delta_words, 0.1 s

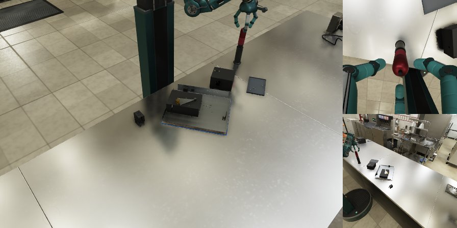R 410 696 1431, -1 100 0, -92 -1 -39, 59, tips 0 -38 152, 33 19 152, -33 19 152. Base. Camera 932, 0 69 72, 100 0 0

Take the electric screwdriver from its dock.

R left 1 down 44 tipaway 0 open 1t500500500i500500500m500501500 B500500500
